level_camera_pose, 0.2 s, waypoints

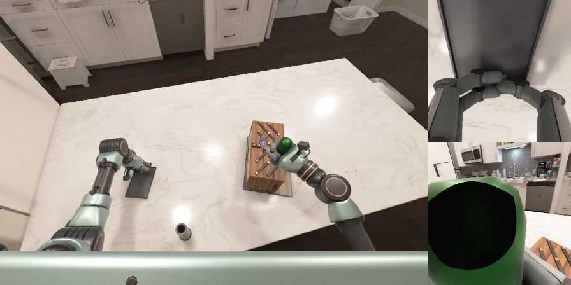R 158 486 351, -65 3 76, 76 1 65, 0, tips 0 6 136, 12 -31 59, -12 -31 60. L -330 783 374, 7 99 12, -100 7 6, 0, tips 0 6 128, 12 -5 129, -12 -5 130. Base. Head 0 56. Camera 786, 0 83 56, 100 0 0
R539622338435503576576501565000t500500500i500500500m500500500 L418696344507599512400507506000t500500500i500500500m500500500 B500500500 E500500

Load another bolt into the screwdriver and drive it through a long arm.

R539623338435502576576502565000t500508496i496542462m504542460 L417696344507599512400507506000m500501500
